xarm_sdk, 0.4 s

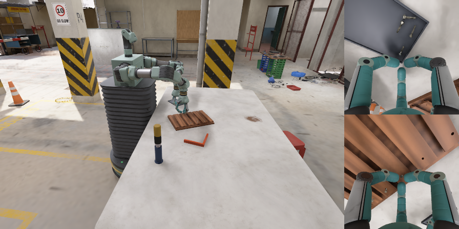R 487 -132 32, 2 -11 -99, -67 74 -9, 12, tips 0 -15 133, 12 7 132, -12 7 132. L 414 53 17, -1 0 -100, 99 17 -1, 12, tips 0 14 133, 12 -6 133, -12 -7 133. Base. Camera 585 -1430 702, -13 88 -47, 99 14 0
right.set_servo_cartesian([487.1, -131.7, 31.8, -174.7, -3.5, -138.4])
right.set_gripper_position(75)
right.move_thumb(0.0, -14.7, 132.6)
right.move_index(12.2, 7.1, 132.4)
right.move_middle(-12.1, 6.9, 131.8)
left.set_servo_cartesian([413.8, 53.2, 17.4, -179.7, 0.1, 99.7])
left.set_gripper_position(71)
left.move_thumb(0.0, 14.0, 132.8)
left.move_index(12.3, -6.5, 132.7)
left.move_middle(-12.2, -7.0, 132.7)
base.move(0.0, 0.0, 0.0)

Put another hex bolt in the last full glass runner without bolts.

right.set_servo_cartesian([487.2, -132.0, 38.5, -174.7, -3.5, -138.4])
right.set_gripper_position(79)
right.move_thumb(0.0, -14.7, 132.7)
right.move_index(12.2, 7.1, 132.7)
right.move_middle(-12.5, 7.4, 132.2)
left.set_servo_cartesian([414.6, 55.9, 17.2, -181.1, 1.1, 99.2])
left.move_thumb(0.0, 13.9, 132.8)
left.move_index(11.7, -6.8, 132.0)
left.move_middle(-11.9, -7.1, 132.6)
base.move(0.0, -0.1, 0.0)
